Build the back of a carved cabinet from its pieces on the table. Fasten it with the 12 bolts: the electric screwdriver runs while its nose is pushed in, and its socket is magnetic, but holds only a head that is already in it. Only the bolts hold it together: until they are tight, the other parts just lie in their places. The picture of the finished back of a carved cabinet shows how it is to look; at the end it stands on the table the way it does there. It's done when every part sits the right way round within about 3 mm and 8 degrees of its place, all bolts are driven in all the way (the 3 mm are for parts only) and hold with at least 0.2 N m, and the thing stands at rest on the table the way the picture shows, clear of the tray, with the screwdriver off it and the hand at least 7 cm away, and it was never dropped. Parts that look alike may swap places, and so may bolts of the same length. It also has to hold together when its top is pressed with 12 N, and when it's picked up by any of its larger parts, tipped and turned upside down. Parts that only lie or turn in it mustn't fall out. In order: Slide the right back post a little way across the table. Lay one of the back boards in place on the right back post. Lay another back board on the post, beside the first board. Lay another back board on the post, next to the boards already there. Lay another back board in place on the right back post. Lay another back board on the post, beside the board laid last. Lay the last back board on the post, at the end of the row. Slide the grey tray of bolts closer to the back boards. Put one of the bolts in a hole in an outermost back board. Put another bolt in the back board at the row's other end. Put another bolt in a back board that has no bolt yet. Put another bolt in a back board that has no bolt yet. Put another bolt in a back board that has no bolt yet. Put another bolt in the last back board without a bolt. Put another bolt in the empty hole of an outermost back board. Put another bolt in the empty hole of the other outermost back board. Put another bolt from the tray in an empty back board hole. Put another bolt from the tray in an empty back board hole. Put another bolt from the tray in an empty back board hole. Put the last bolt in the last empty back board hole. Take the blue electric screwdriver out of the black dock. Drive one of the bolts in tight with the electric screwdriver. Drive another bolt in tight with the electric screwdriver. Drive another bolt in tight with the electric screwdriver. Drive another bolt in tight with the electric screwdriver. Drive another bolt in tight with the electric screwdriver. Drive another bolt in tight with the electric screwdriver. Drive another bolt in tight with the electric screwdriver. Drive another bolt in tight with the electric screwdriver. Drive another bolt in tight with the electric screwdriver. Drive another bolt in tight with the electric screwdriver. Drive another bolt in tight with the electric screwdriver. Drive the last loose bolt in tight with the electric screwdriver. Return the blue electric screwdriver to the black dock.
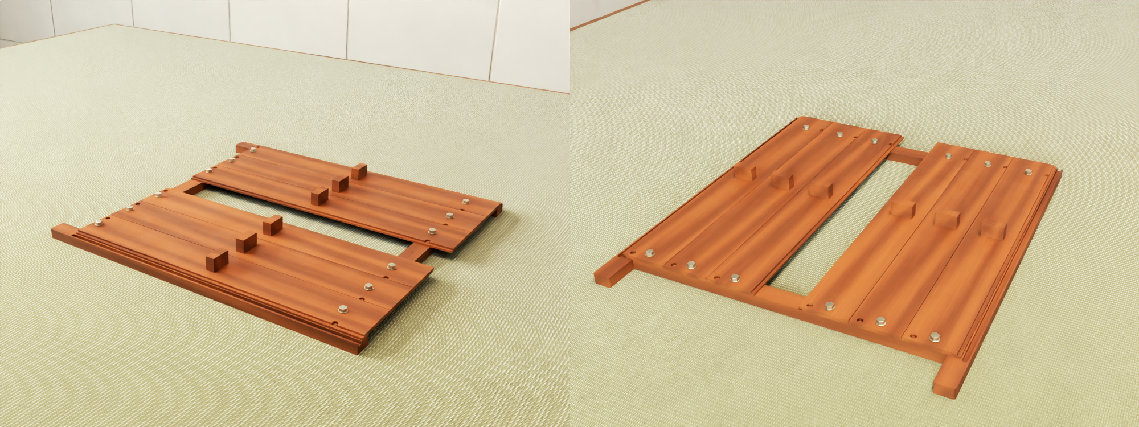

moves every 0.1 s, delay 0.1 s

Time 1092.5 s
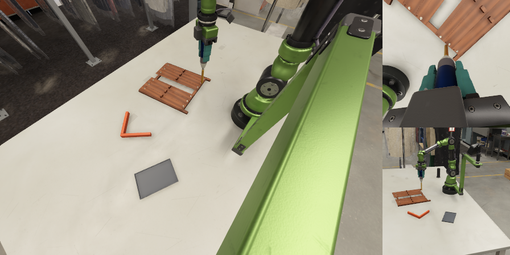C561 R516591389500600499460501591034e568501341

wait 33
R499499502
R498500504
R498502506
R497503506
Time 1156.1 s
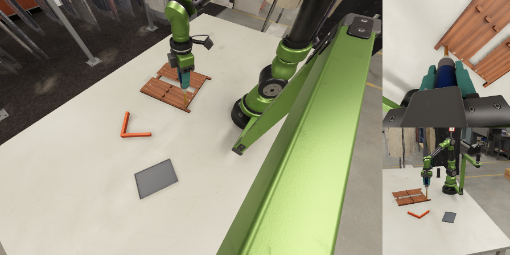C561 R495594352500600498460501592034e563501340

hold
R500503500
hold
R501504500
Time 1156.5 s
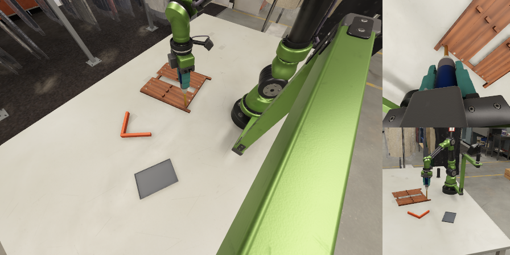C561 R495594352499600499460501592034e563501340

hold
hold
hold
R500504500
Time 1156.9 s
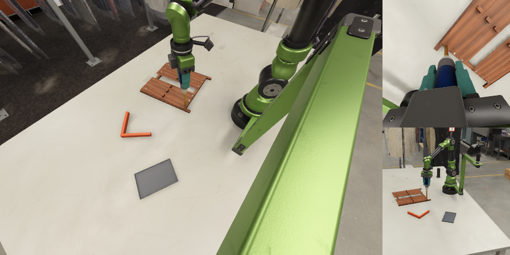C561 R495594352499600499460501592034e563501340

hold
hold
hold
hold
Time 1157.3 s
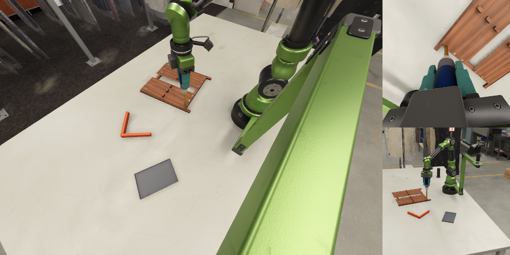C561 R495594352500600499460501592034e563501340

R501504500
hold
hold
R500504500
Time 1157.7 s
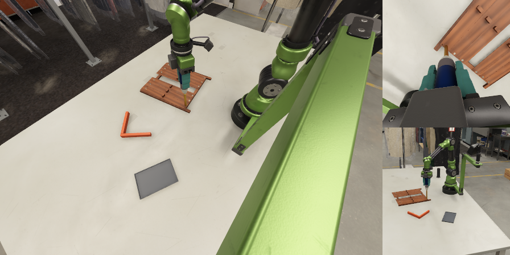C561 R495595352499600499460501591034e563501340

hold
hold
hold
R501504500
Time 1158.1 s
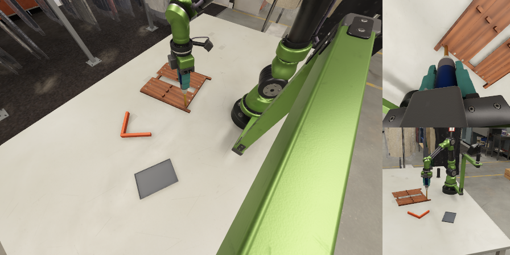C561 R495595352500600499460501592034e563501340

hold
hold
hold
R500504500
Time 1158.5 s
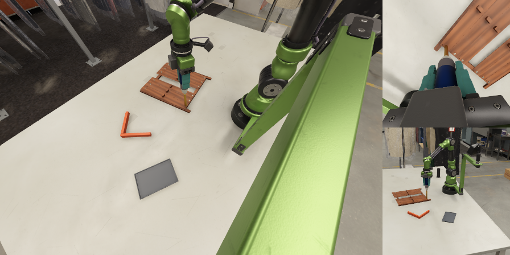C561 R495595352499600499460501591034e563501340

hold
hold
hold
hold
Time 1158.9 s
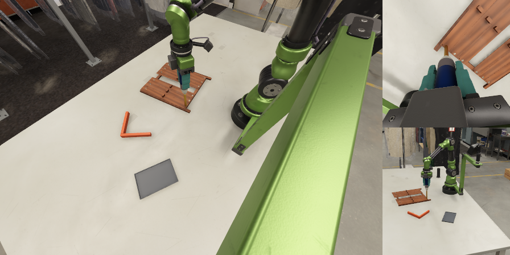C561 R495595352500600499459501591034e563501340

hold
hold
hold
hold
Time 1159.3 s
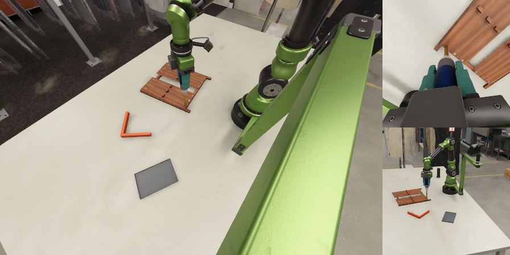C561 R495595352500600499460501591034e563501340

hold
hold
hold
hold
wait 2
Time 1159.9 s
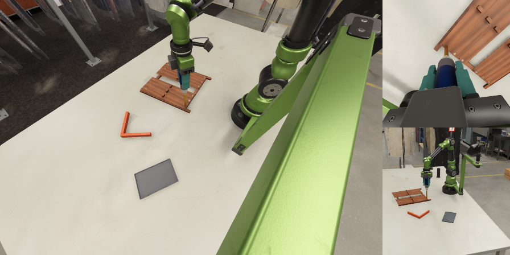C561 R495595352500600499460501591034e563501340

hold
hold
hold
hold
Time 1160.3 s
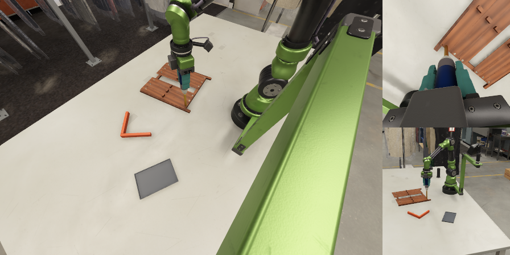C561 R495595352500600499460501591034e563501340

hold
hold
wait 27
R500502500
R500499501499500499500
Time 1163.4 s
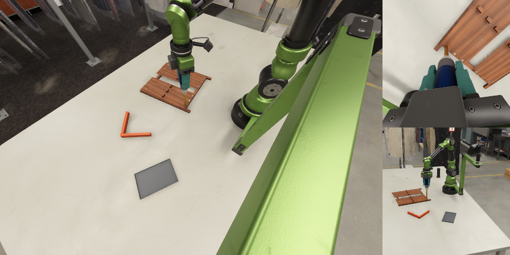C561 R495595352500600499460501592034e563501340

R495499503497500496500
R489500506495500491500
R483502508493500486500
R480503510492500484500
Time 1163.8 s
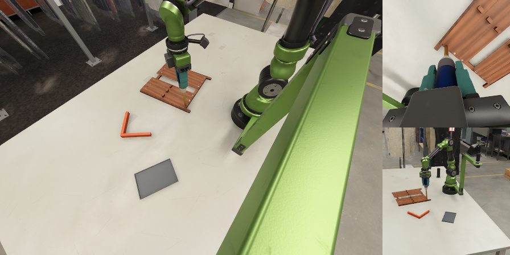C561 R492594353507600495460507591034e557502342

R479504510492500484500
R480505509492501485500
R483505508494501487500
R487502506495500490500
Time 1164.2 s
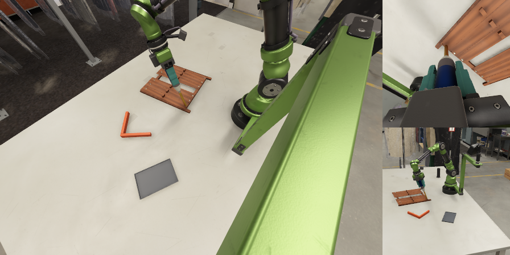C561 R484596357531594483464528589034e536511350

R492497504497500495500
R497491502500500500500
R498487501503500506500
R497485501506500512500
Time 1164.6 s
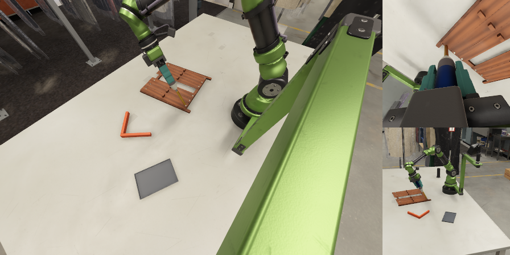C561 R480595359538590479467534588034e529516353

R497486501507500515500
R498487501508500516500
R498489501508500517500
R497491501508500516500
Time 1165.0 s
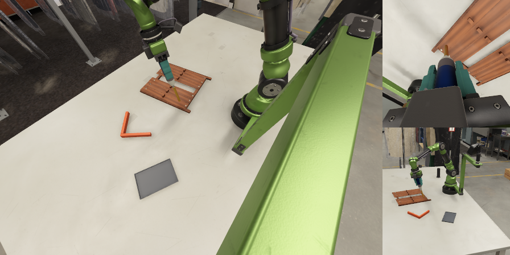C561 R479590359519597489462518591034e540509349

R487494506506500512500
R475496512504500508500
R463498519502500504500
R456499522
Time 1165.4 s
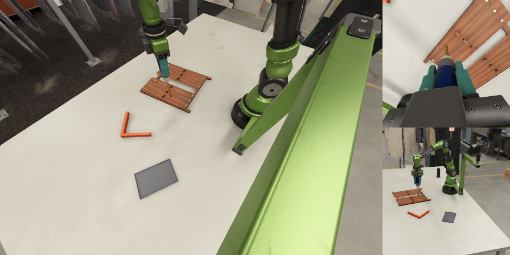C561 R473588362501600498460503591034e545506346

R453500523
R453500523
R458503521
R464506518
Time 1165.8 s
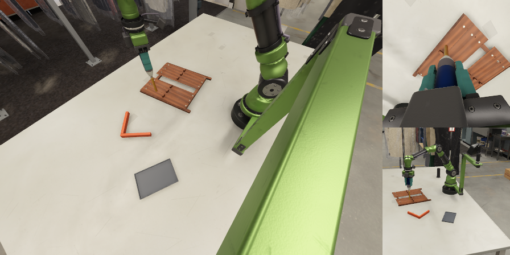C561 R454588371500600498460502591034e528516353

R472507514
R480506510
R489503505
hold
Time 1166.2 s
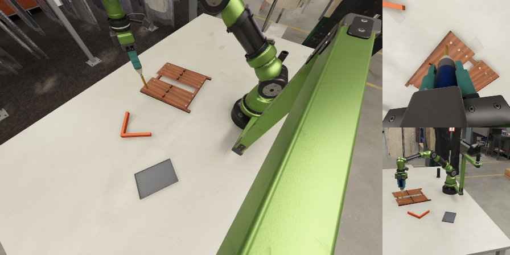C561 R442590377500600498460502591034e516528357

hold
R500499500
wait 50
R500500501
R499500502
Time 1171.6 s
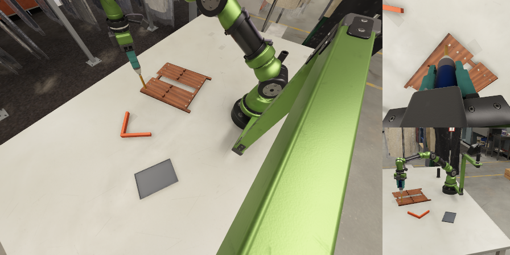C561 R441591378499600498460501591034e516529357

R498500504
R498501506
R498502506
R499502504
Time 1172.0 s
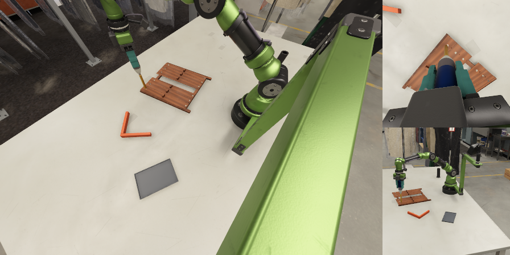C561 R440592379499600498459501591034e515530358

R499503502
R500503500
R500502499
R500502500
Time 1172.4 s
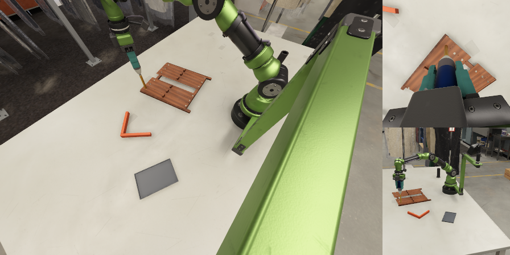C561 R440593380499600498460501591034e514531358

R500502500
R500503500
R500504500
hold
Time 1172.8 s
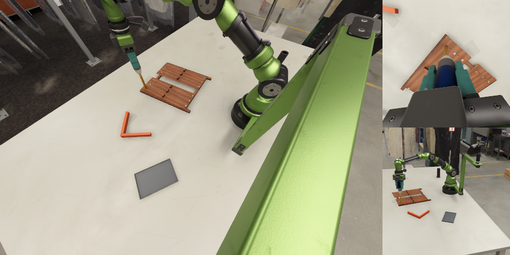C561 R440593380499600498460501591034e514531358

hold
hold
R500504500
hold
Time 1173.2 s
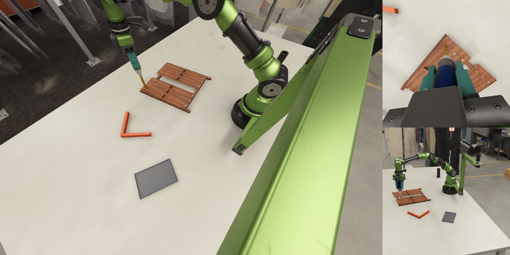C561 R440594380499600498460501591034e514531358

R500504500
hold
R500504500
hold
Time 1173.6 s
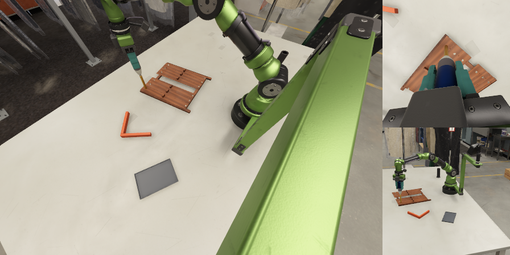C561 R440594380499600498460502591034e514531358

R500505500
hold
hold
hold
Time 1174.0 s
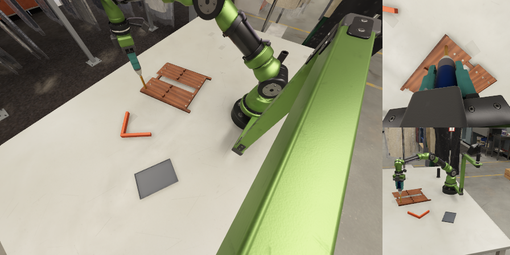C561 R440594380499600498460501591034e514531358

hold
R500504500
hold
R500505500
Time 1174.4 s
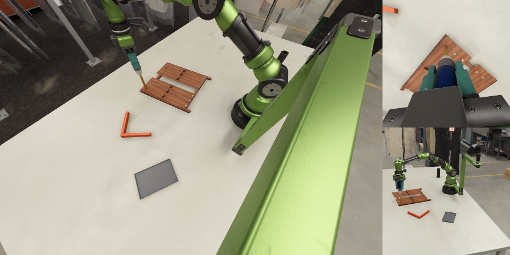C561 R440594380499600498460501591034e514531358

hold
hold
hold
hold
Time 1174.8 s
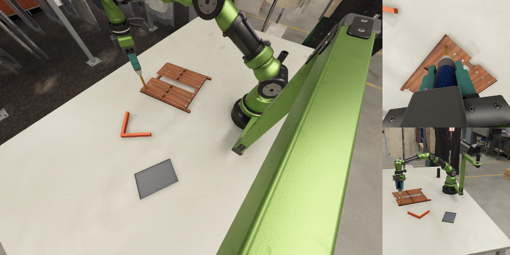C561 R440594380499600498460501591034e514531358

R500505500
hold
hold
hold
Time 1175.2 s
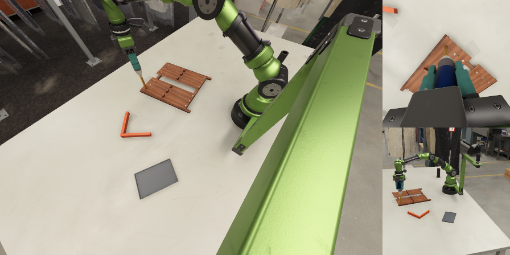C561 R440595380499600498460501591034e514531358

R499505500
hold
R500505500
hold
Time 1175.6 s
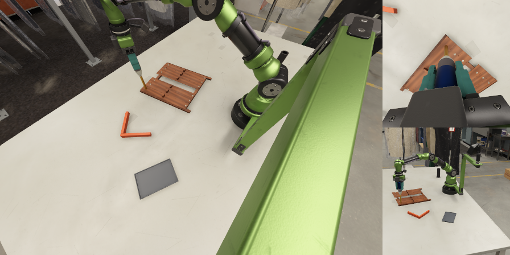C561 R440595380500600498460502591034e514532358

hold
hold
hold
hold
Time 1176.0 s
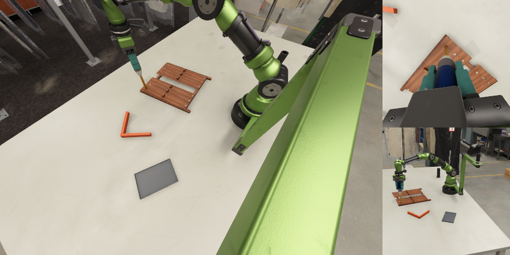C561 R440595380499600498459501591034e514531358

hold
hold
hold
hold
